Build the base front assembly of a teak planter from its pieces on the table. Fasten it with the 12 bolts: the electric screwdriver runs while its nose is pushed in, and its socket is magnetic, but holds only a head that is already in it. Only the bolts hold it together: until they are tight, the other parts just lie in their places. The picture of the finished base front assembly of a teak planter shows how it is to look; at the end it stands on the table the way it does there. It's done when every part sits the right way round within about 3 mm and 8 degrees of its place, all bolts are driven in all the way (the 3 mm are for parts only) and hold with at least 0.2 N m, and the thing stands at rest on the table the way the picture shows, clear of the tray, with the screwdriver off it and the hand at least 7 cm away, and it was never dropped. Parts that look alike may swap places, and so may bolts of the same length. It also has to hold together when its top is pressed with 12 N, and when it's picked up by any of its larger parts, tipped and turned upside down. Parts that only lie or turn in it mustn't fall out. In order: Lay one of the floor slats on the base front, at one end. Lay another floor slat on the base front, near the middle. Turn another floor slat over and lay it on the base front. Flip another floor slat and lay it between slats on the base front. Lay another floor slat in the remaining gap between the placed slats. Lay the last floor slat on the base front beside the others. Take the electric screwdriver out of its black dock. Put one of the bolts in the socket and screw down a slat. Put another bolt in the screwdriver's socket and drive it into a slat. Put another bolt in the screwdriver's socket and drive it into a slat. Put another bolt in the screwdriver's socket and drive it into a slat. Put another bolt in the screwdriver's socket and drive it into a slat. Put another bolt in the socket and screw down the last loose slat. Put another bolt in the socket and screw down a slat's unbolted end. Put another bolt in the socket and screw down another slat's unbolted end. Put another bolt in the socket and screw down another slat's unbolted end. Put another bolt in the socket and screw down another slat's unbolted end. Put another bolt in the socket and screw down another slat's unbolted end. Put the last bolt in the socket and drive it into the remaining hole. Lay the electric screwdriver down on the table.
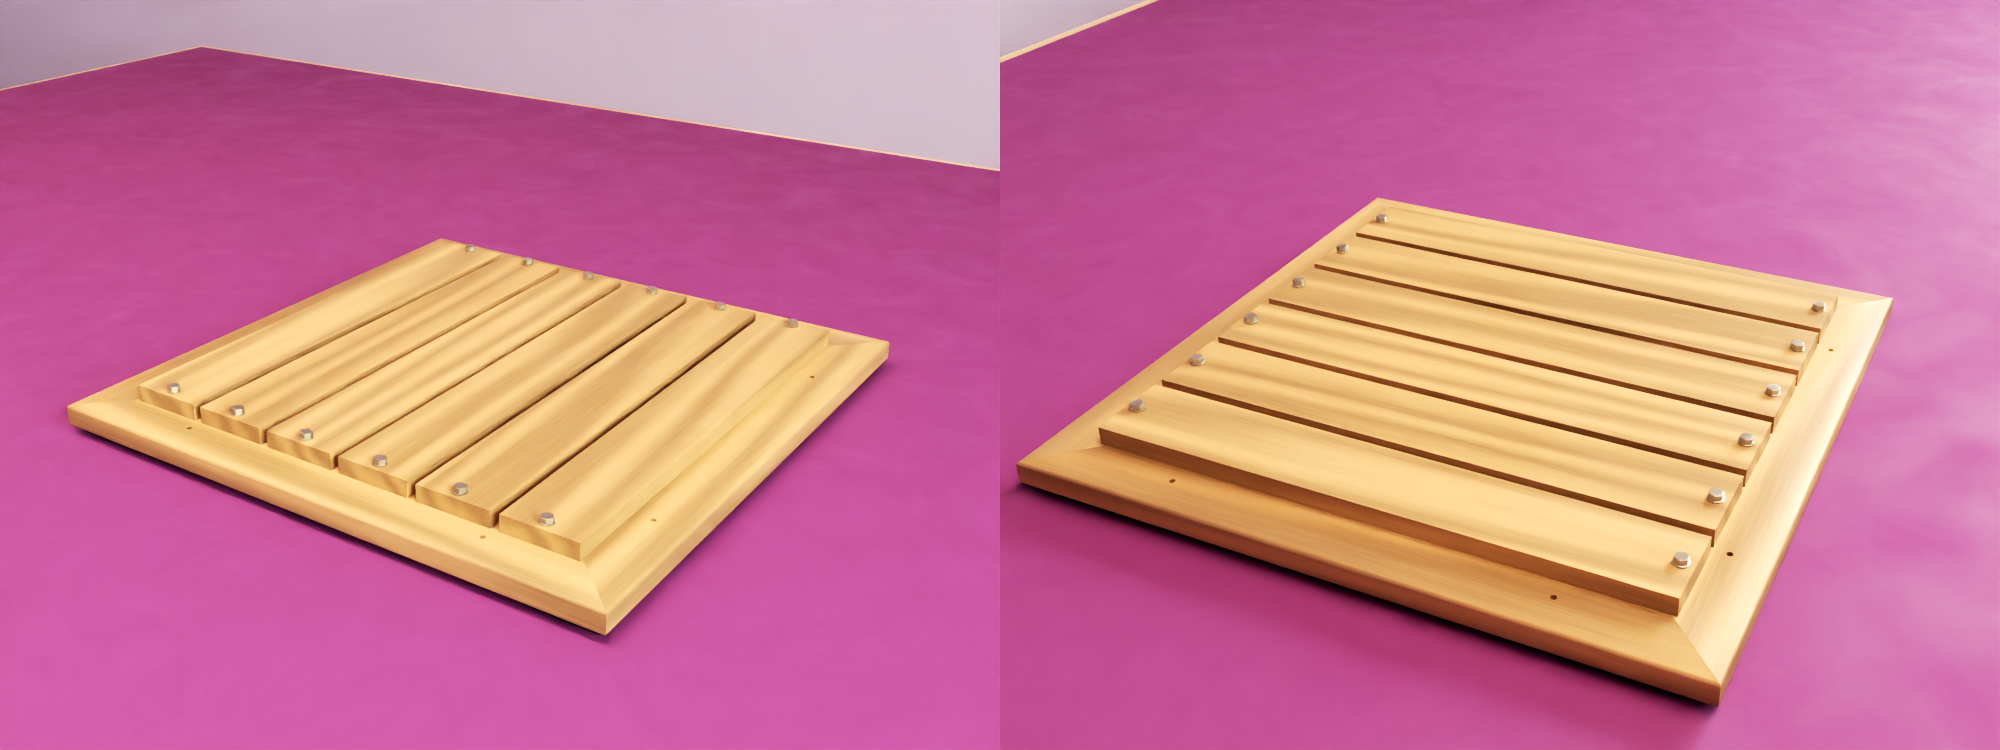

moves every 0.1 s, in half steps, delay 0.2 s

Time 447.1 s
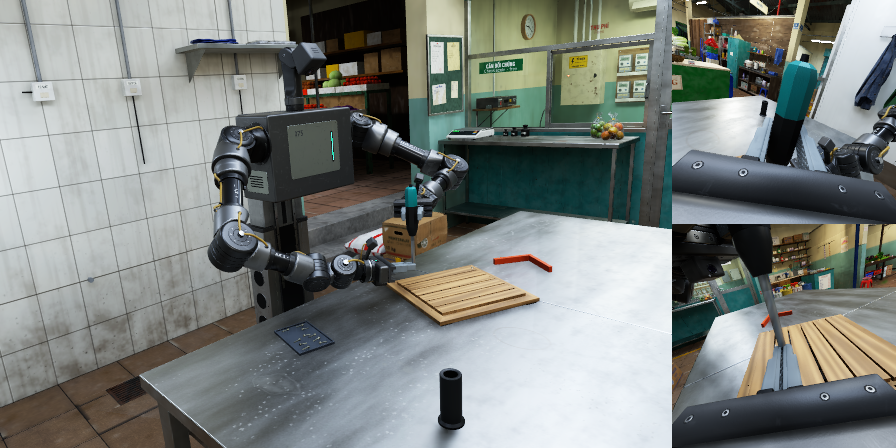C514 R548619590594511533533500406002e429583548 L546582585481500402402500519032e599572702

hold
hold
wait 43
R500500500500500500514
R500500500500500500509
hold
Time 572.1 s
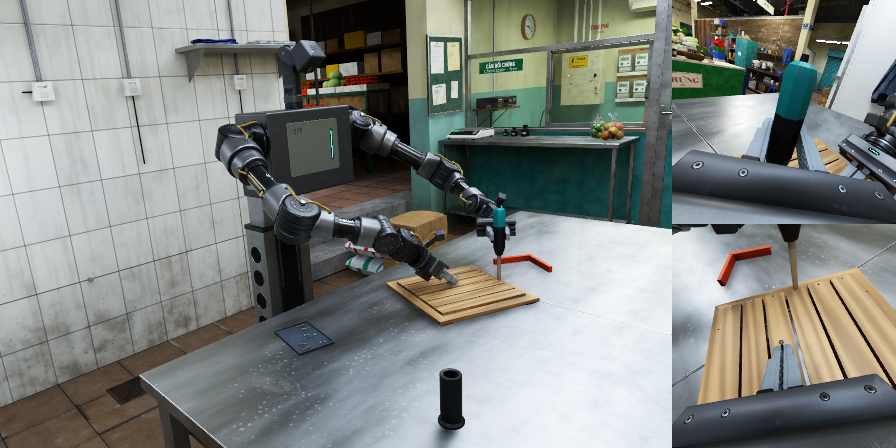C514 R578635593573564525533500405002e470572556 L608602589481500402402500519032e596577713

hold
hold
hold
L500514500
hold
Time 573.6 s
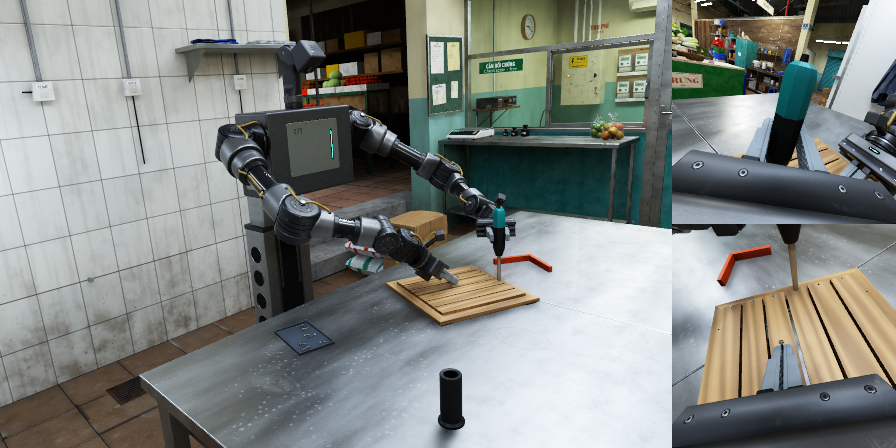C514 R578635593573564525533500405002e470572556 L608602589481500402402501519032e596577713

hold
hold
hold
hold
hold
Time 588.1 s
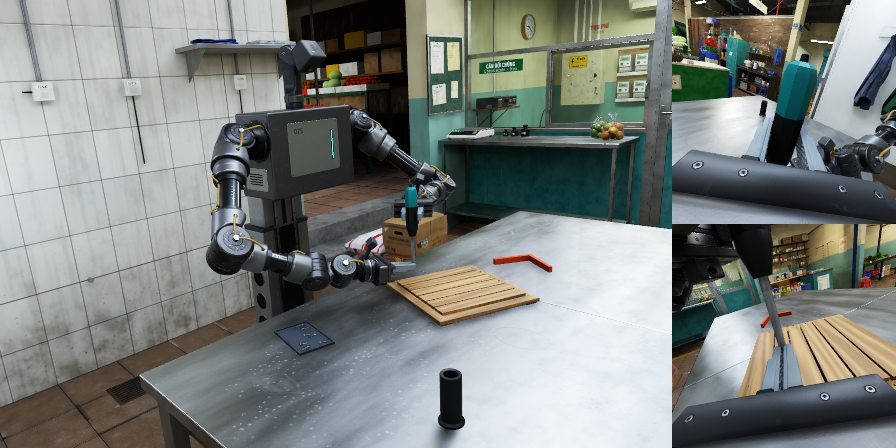C514 R548619590594511532532500405002e426586551 L546582585481500402402500519032e589588710

L498496501
hold
hold
hold
hold
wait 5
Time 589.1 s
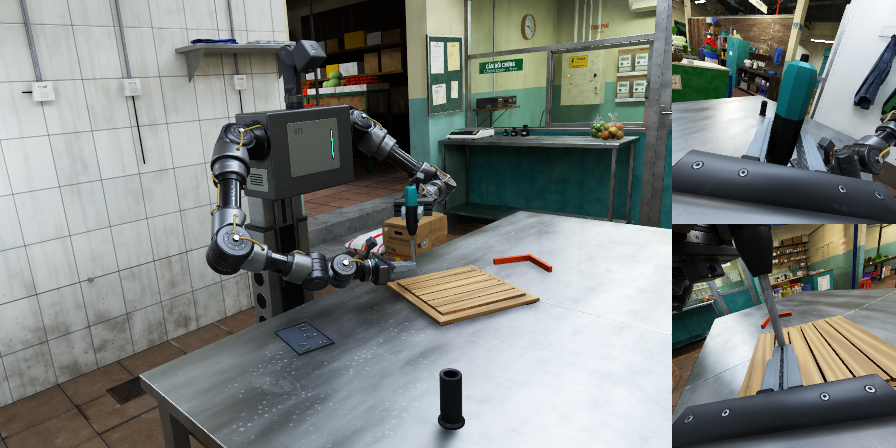C514 R548619590594510532533500405002e426586551 L546581585481501402402500519032e589587709

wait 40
R500500500500500500514
R500500500500500500508
hold
hold
hold
hold
hold
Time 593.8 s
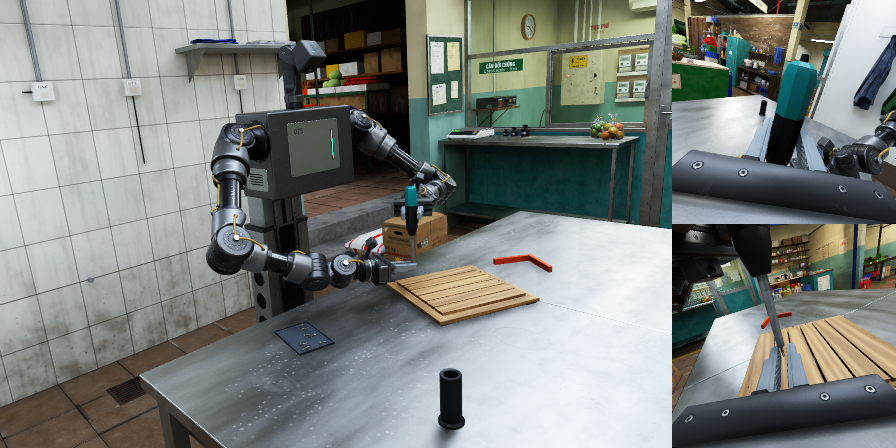C514 R548619590594510532533500405010e426586551 L546581585481501402402500519032e589587709

R489498497 L500494500
R472496492 L500490500
R457498488504500505500 L500486500
R446500489512498511500 L502484499
R455504497524496522500 L506486500
R473508508535496531500 L513492500
R486508515541498538500 L521496500
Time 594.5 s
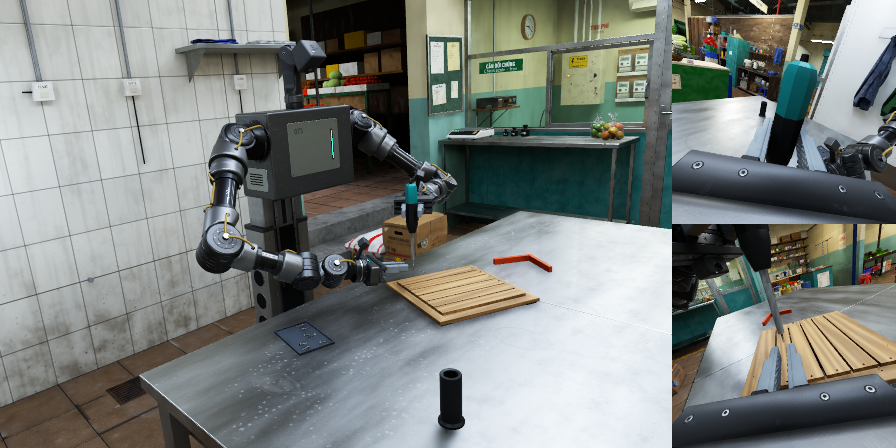C514 R539619588593514534533507406010e418582548 L546579585481501402402500519032e590586709

R486510517543498543500 L527500498
R481508514543500545500e508468479 L533502498
R476508510542504548500 L539506496
R473508506540508548500 L543508497
R471508503536510550500 L545508497
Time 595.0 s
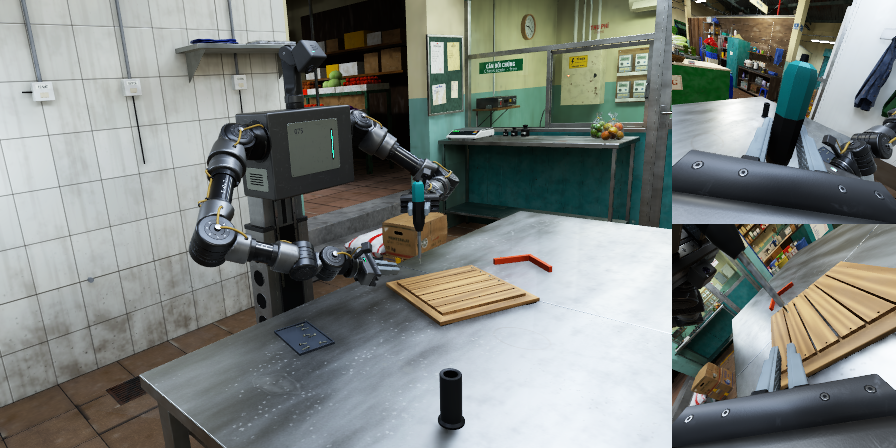C514 R534621591585532543523551417010e418576543 L553579584481500402402500519032e592583711

R468506499534514550500 L549508495
R465504494532516551500 L551506495
R461506489531520553500 L551508497
R462506485529524554500 L549508497
R459504481527528552500e505460482 L549508495
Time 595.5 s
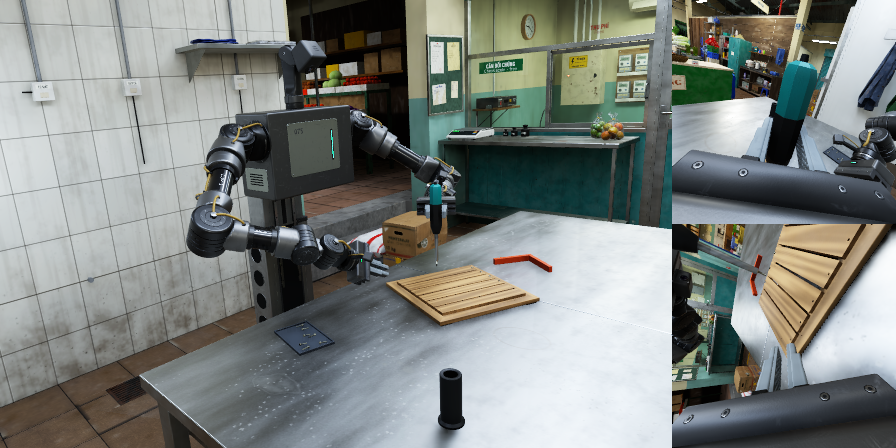C514 R526623591571552547485577438010e418568539 L565582583481500402402500519032e595579713

R456504478524530551500 L551508495
R452506475520532550500 L549508495
R451504471517534549500 L549508495
R452504467515538548500 L549506495e509484495
R451504463513542548500 L551506495499498498500
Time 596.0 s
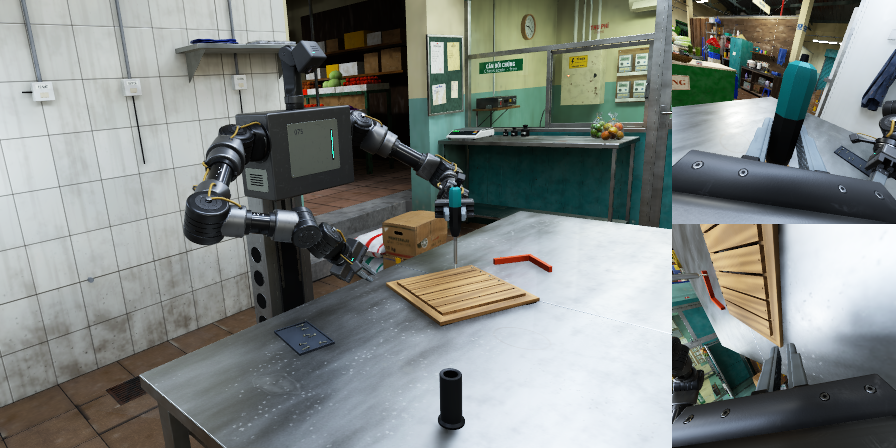C514 R516625586557569545442572463010e419560536 L577584582481500402402500519032e596578713

R450504461510544545500 L549506495
R448502460507546544500 L547508496
R447502456505548542500 L549506497
R446502454502550541500 L549506497
R445504452500550540500 L551508497
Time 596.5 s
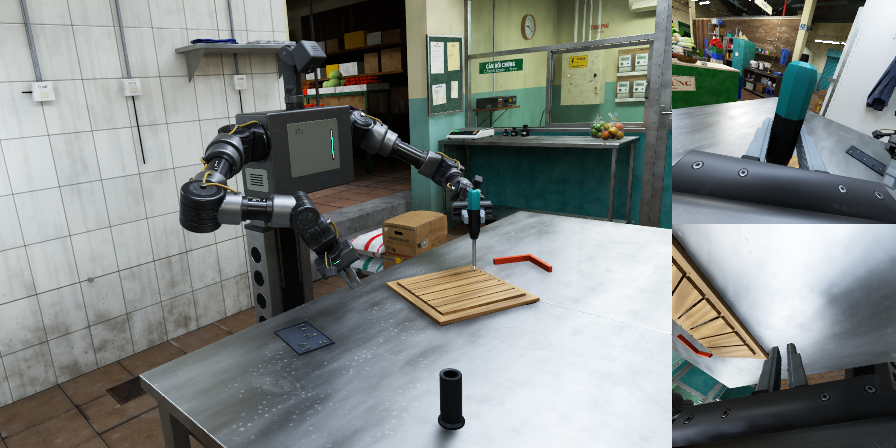C514 R502626576539586534409541502010e417551533 L591587581481500402402500519032e598575712

R445504450499552536500e500472494 L551508495
R444504448495554533500 L549508495
R442502449493556531500 L549506495
R442500449490554530500 L542508495
R442502447488556529500e501468496 L539510496
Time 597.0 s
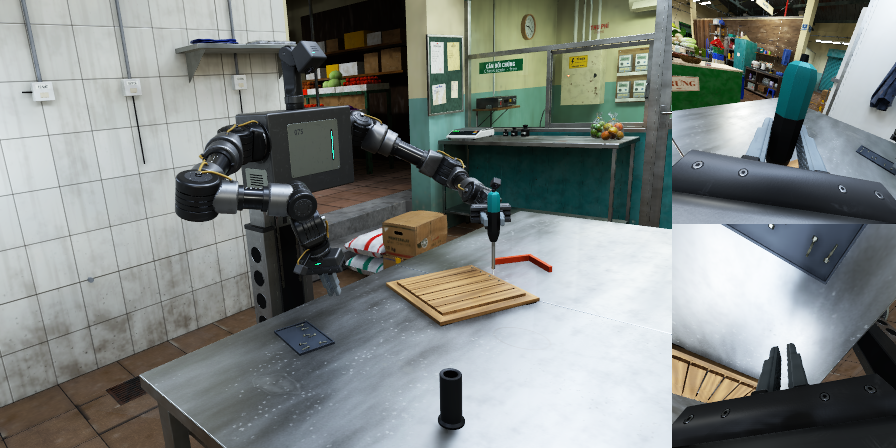C514 R488627563522596518411512545010e416545532 L604589580481500402402500519032e599573708

R445504450489554524500e506456494 L529512497
R452502454488548521500e510452493 L520512498
R460510464490538516500e513466496 L510518499
R471520473493526513500 L506514500
R481534485496516508500 L503518501
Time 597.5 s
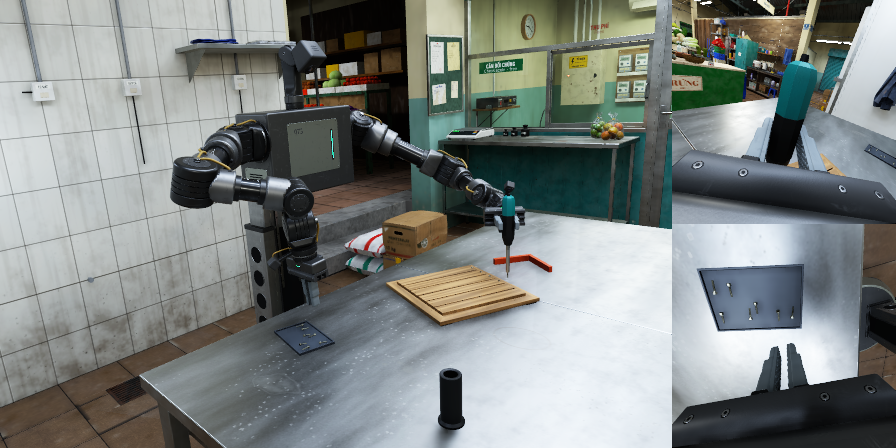C514 R474628550505600503439501580010e417536531 L612593579481501402402500519032e598573705

R491540492 L500514500
R497530499
L498502501
hold
hold
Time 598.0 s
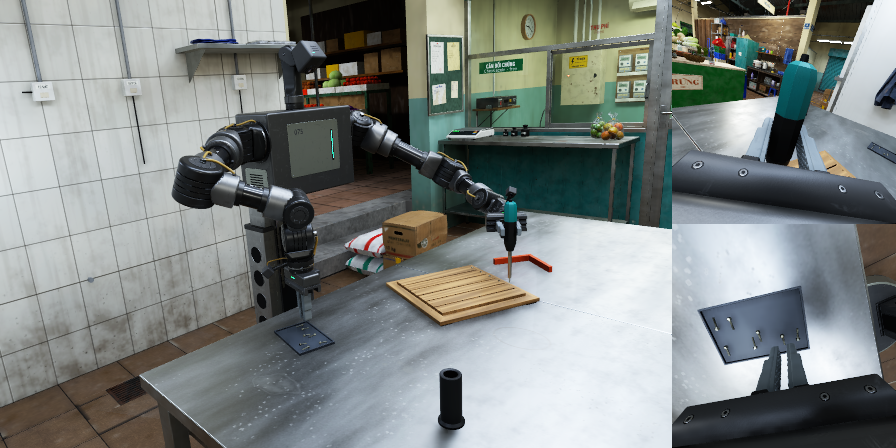C514 R471635547501600500448500585010e418539531 L612596579482501402402500518032e597574704

hold
hold
hold
hold
hold
hold
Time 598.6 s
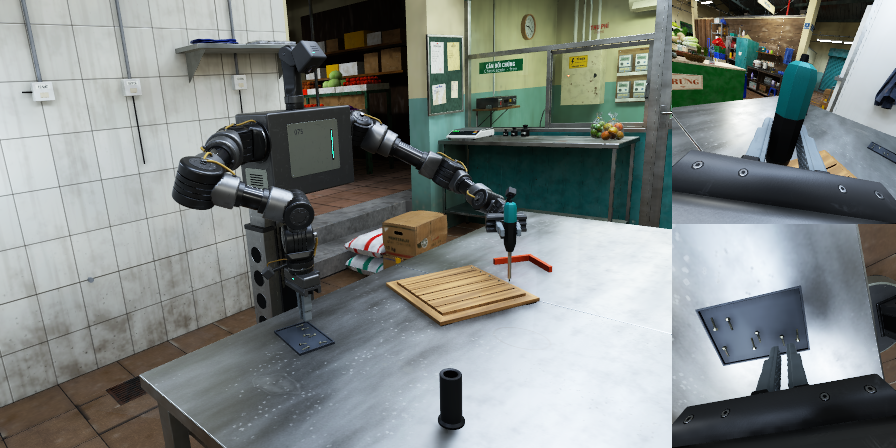C514 R471635547501600500447500585010e418539531 L612596579482501402402500518032e597574704

hold
hold
hold
hold
hold
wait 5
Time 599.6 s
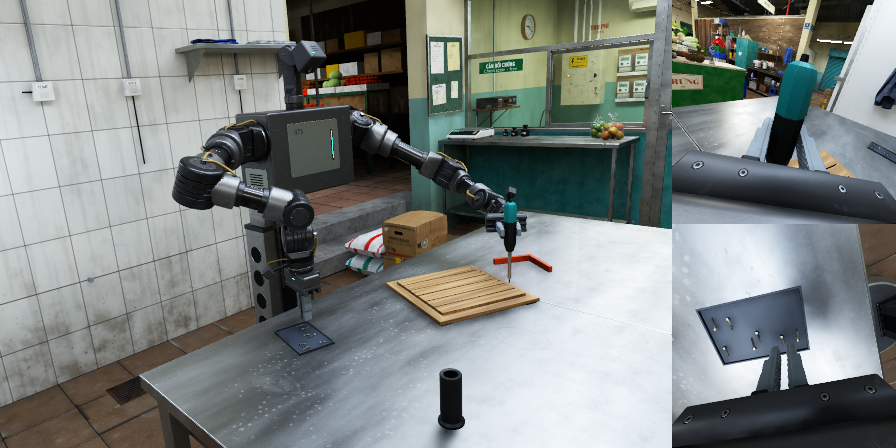C514 R471635547501600500447500585010e418539531 L612596579482501402402500518032e597574704

hold
hold
hold
hold
hold
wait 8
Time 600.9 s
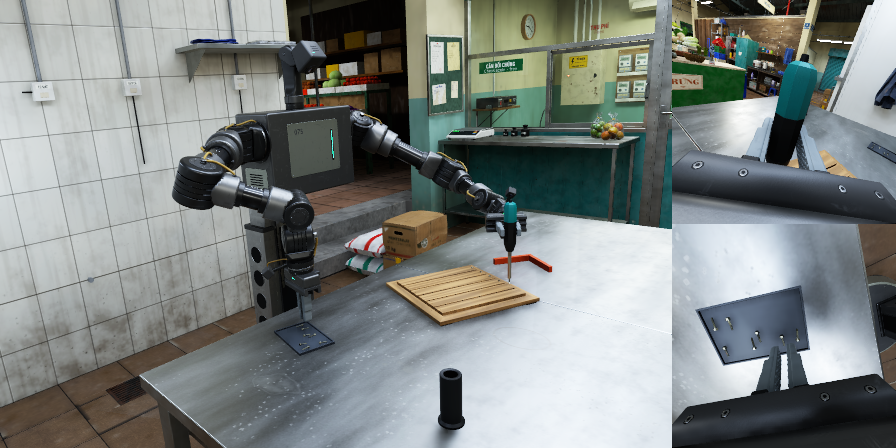C514 R471635547501600500447500585010e418539531 L612596579482501402402500518032e597574704

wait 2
L498500501
hold
L498504501
L498504501
L498504501
L498502501
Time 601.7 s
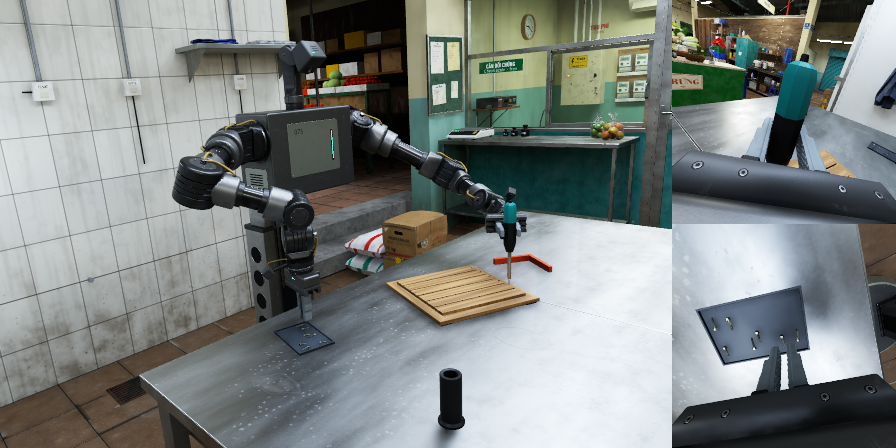C514 R471635547501600500447500585010e418539531 L612597579482501402402500518032e597575703

L499504503
hold
L501502502
L500498500
hold
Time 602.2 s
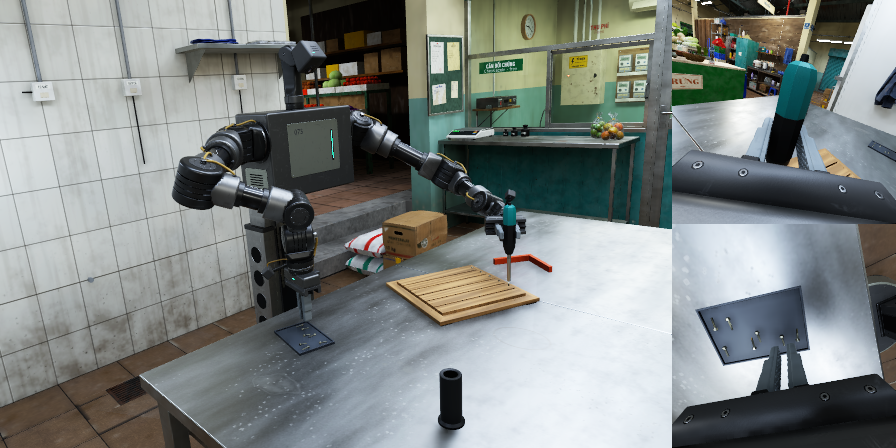C514 R471635547501600500447500585010e418539531 L612598579482500402402501518032e596576703

hold
hold
hold
hold
hold
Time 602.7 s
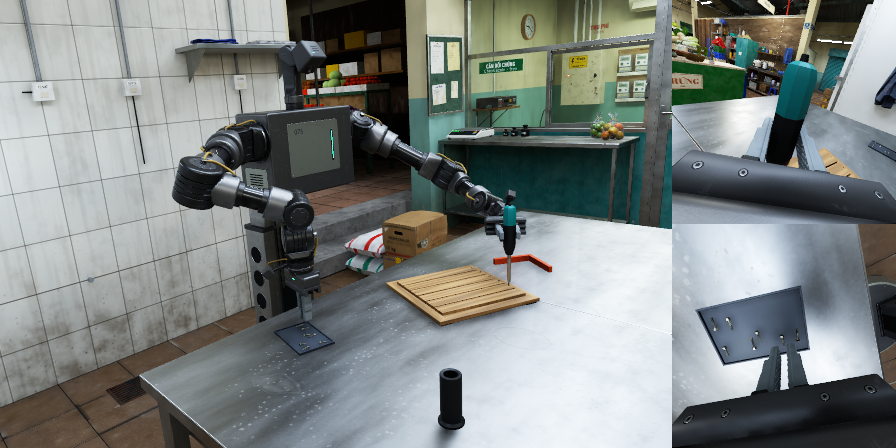C514 R471635547501600500447500585010e418539531 L612598579482500402402500518032e596576703

hold
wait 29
L500502500
L501510502
L499516503
R500500500 L499516503
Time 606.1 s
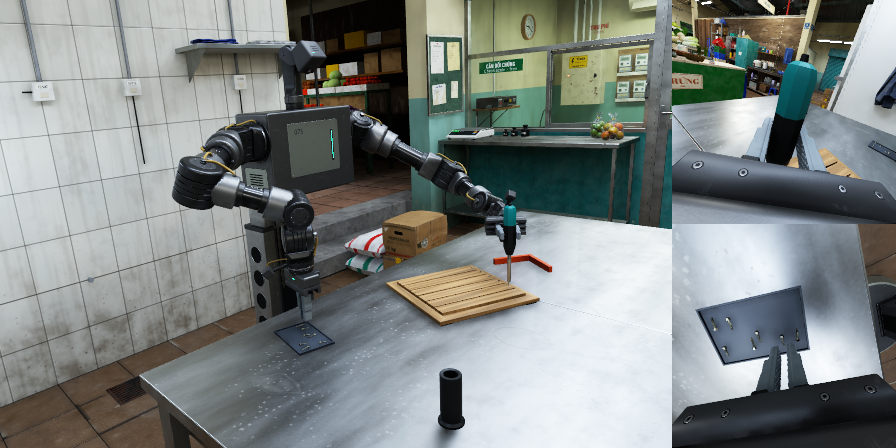C514 R471635547501600500447500585010e418539531 L612599579481500402402500519032e596576703

L501514502
L501514502
hold
L500512500
hold
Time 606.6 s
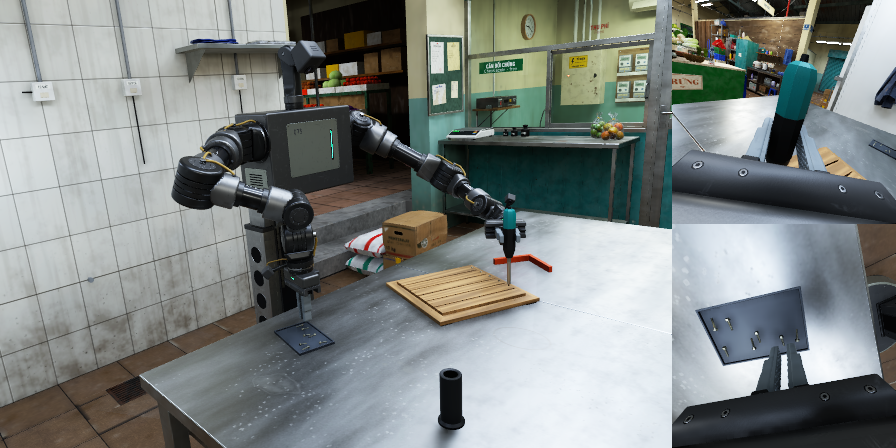C514 R471635547501600500447501585010e418539531 L612601579482499402402501518032e595577702

hold
hold
R502504499
R502516499500496500500 L500512500
R503526501500494500500
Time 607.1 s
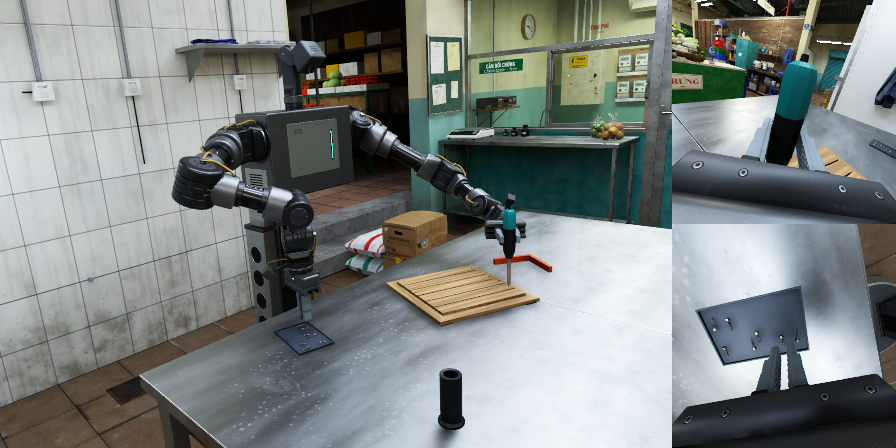C514 R471635547501600500447501585010e418539531 L612601579482500402402501518032e595577702

R503528501
R503524501500498500500 L501512502
R502518499500498500500 L501512502
R500514500
R502508499
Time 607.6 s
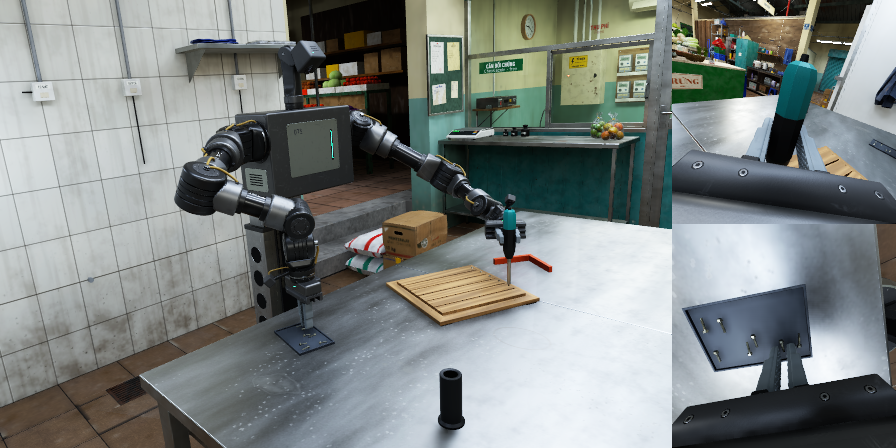C514 R471641547501600500445501583010e419543532 L612601579482499402402501518032e595577702

L500512500
R502502499500500500497 L500514500
hold
hold
hold
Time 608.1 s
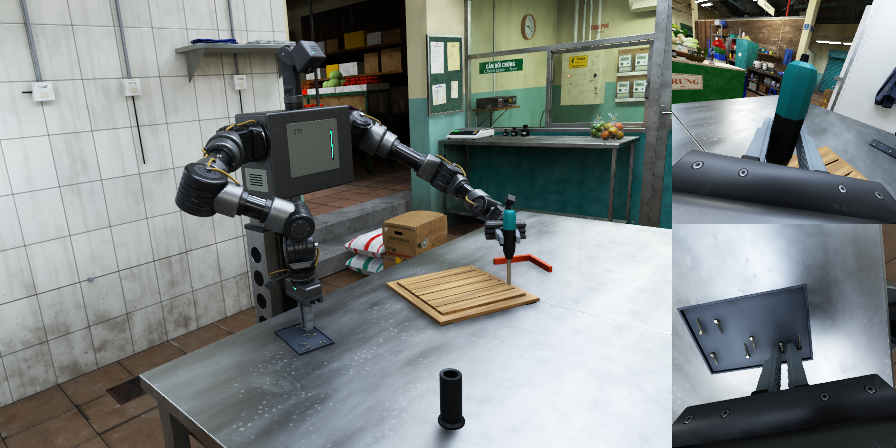C514 R471642548501600500444500583010e420544532 L612602579482500402402501518032e595577702

R501502497500500500497 L500514500
hold
hold
hold
hold
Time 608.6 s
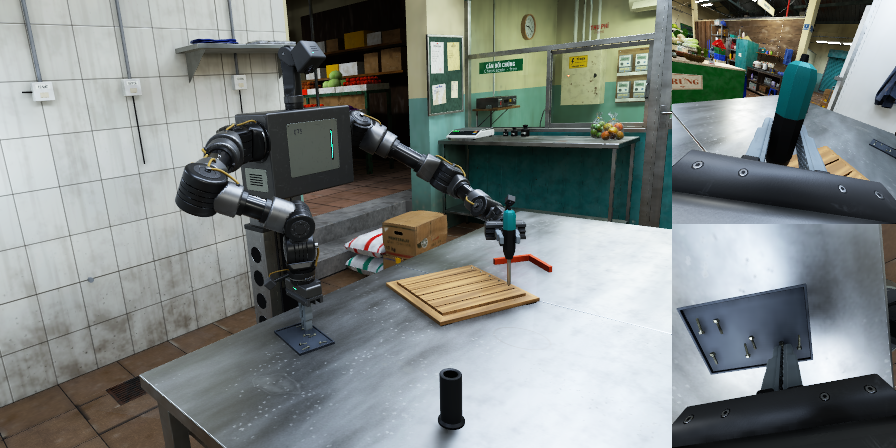C514 R471642548501600500444500583002e420544532 L612602579482499402402501518032e595577702

R501502497500500500505 L500514500
hold
hold
hold
hold
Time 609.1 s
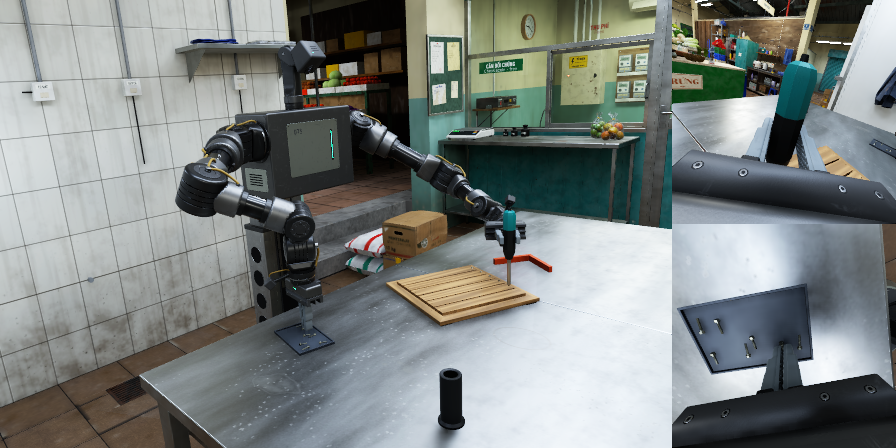C514 R471642547501600500444500583002e420544532 L612602579482499402402501518032e595578702

L500514500
hold
hold
hold
R500488500e501486497
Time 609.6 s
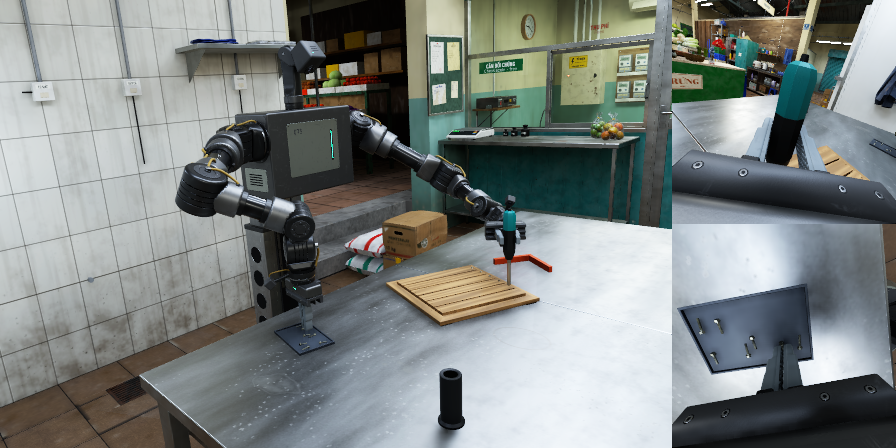C514 R471642547501600500444500583002e420544532 L612602579482499402402501518032e595578702

R502470499 L500514500
R507454502498496501500
R516450504496492499500
R533462511491480499500
R549482516487470498500
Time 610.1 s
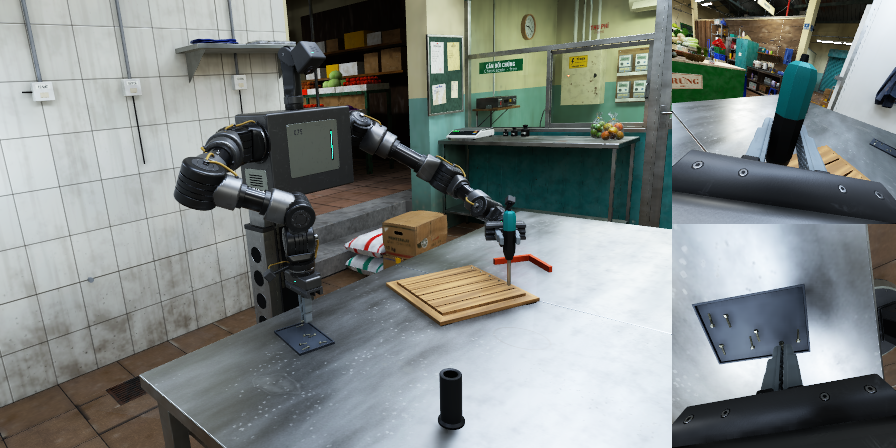C514 R472634548502600498442502582002e420538531 L612602579482500402402501518032e595578702

R570496522480460496500
R584498528475450495500 L501514502
R592498534473444494500e614486517 L501514502
R594498534473444494500e614480523
R597496535472442492500
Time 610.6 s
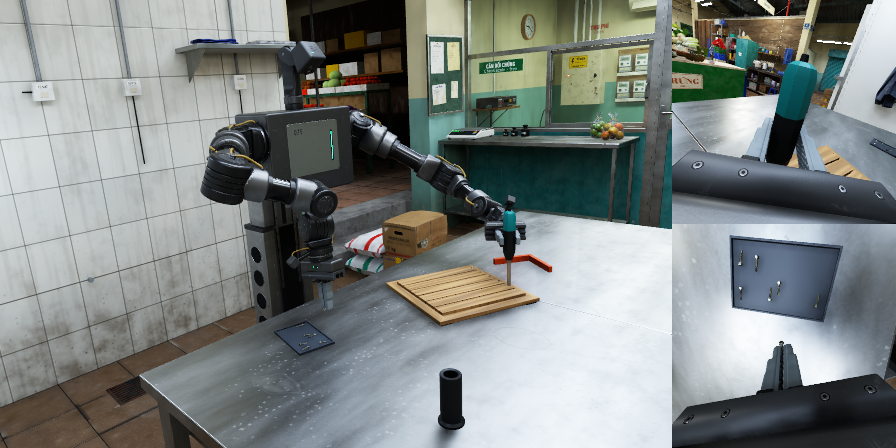C514 R490631554509598483417517553002e441537533 L612602579482499402402501518032e595578702

R595498538472442492500
R595498536472442492500 L500514500
R595498536473444494500e578506537
R597498537473442494500
R598498539472442492500e554520532
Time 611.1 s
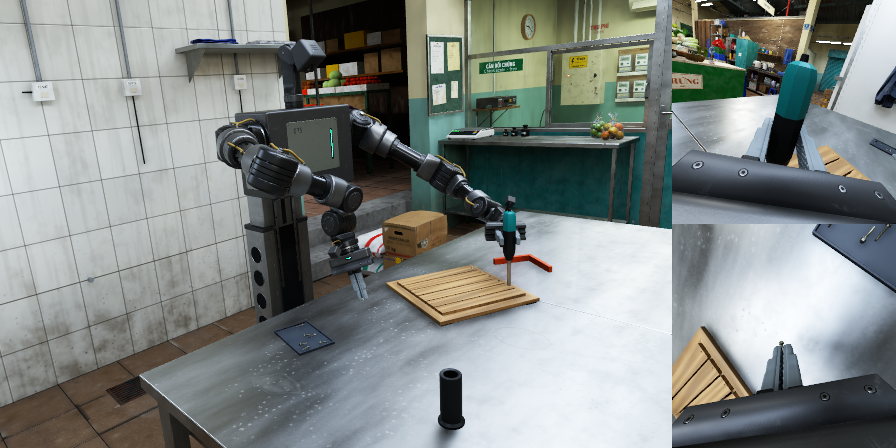C514 R514631563528591469404530500002e465538541 L612602579482500402402501518032e595577701

R598498539472444492500
R596496541472444492500
R597494543472442492500
R595496544472440492500e527502519
R595496542474442491500 Le497498497
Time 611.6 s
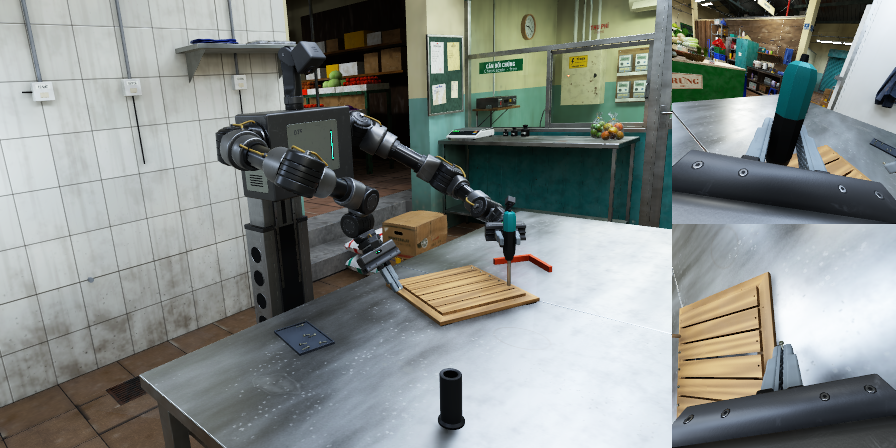C514 R539630574550580467420528446002e477541549 L612603579482499402402500518032e595578702

R595496542475442493500 L500514500
R598494545473442494500
R596496546474442491500e529500525
R590496541477446493500e515516516
R578496535479452494500e508526512
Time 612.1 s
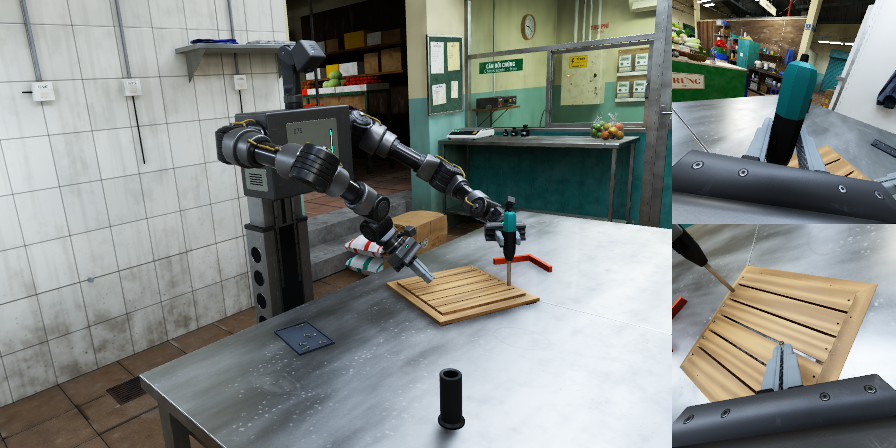C514 R564628586569569479460513409002e486539556 L612603579482499402402501518032e595578701

R561502527484460495500
R544510522488472495500e506524513
R527524513492484496500e495540506
R509536503497492499500
R499534496
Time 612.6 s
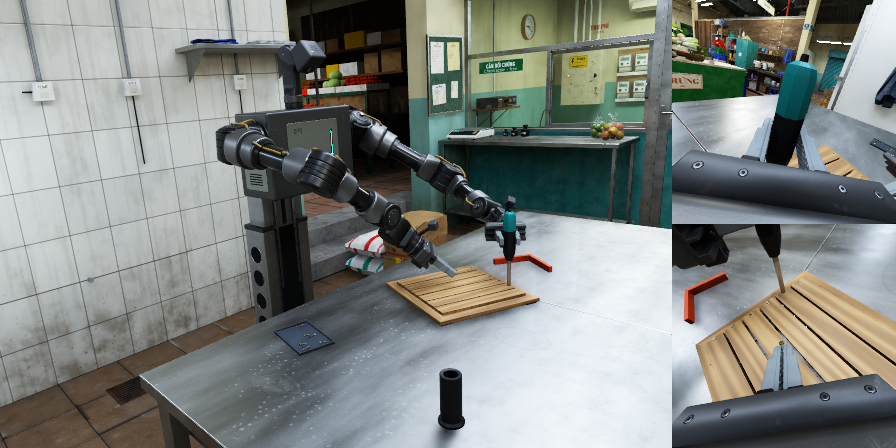C514 R578630593576564492489500401002e488546560 L612603579482499402402500518032e595578701

R499524498
R500516500
hold
hold
L500514500
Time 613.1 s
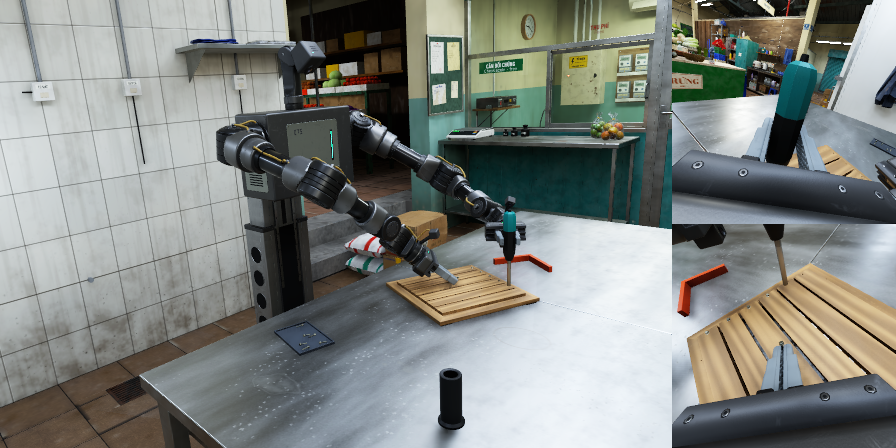C514 R578635593577564493490500400002e487551560 L612603579482499402402501518032e595578701

hold
hold
hold
L500516500
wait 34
L500512500
L500506500
L500498500
L500492500
L501488502
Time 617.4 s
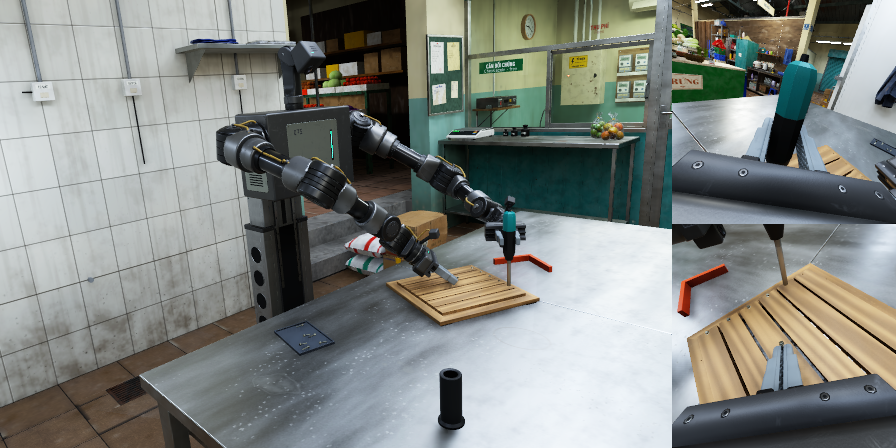C514 R578635593577564493491500400002e487551560 L612602579482499402402501518032e595578702

L501482502503502501500
R499500498 L498472501
R499488498 L496468501
R498474501503500501500 L479466500
R494466506506496498500 L453466504
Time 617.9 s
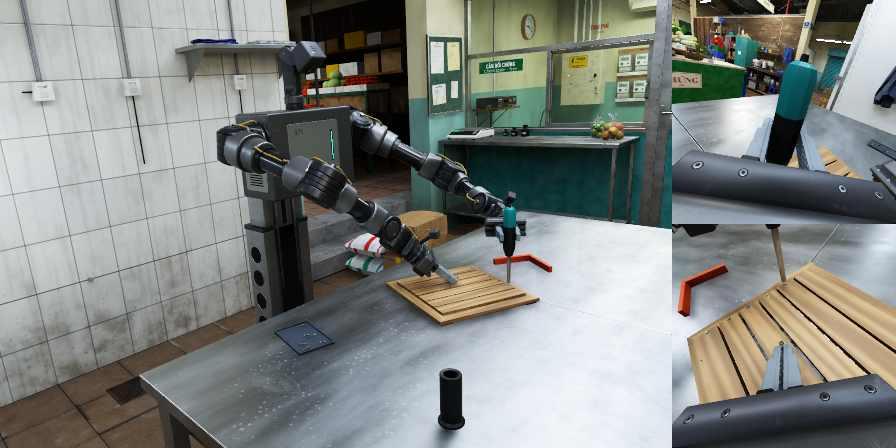C514 R578635593576564493491500400002e487550560 L612598579481501402402500519032e597575704

R486472515508492498500 L423466509
R483484518508488500500 L405464512
R479494521512486498500 L397462513
R475498527515482495500 L397464511
R467498529519476488500e443538465 L394464510
